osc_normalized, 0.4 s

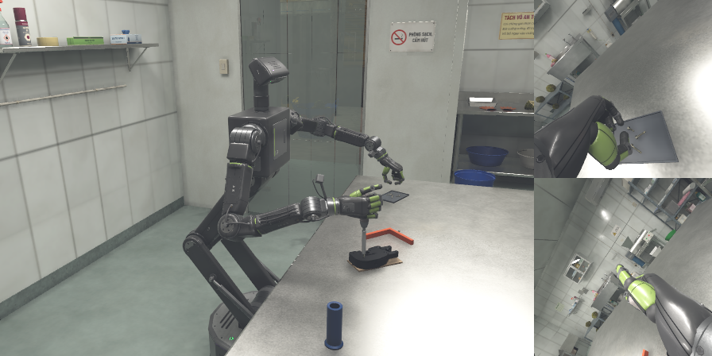R 522 -254 253, 51 85 9, 86 -51 1, 0, tips 65 95 80, 22 52 81, 5 50 80, -12 48 79, -30 55 81. L 518 442 64, 4 -1 -100, -99 9 -4, 4, tips 18 -33 106, 18 -60 108, 6 -43 74, -10 -40 66, -21 -39 60. Base. Camera 695 -1679 749, -35 89 -30, 93 36 -2

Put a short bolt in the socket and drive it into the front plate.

[0.022, 0.020, -0.008, 0.000, 0.000, 0.000, 1.00, 0.000, 0.000, 0.000, 0.000, 0.000, 0.000, 0.000, 0.000, 0.000, 0.000, 0.000, 0.000, 0.000, 0.000, 0.000, 0.000, 0.000, 0.000, 0.000, 0.000, 0.000, 0.92, 0.000, 0.000, 0.000, 0.000, 0.000, 0.000, 0.000, 0.000, 0.000, 0.000, 0.000, 0.000, 0.000, 0.000, 0.000, 0.000, 0.000, 0.000]
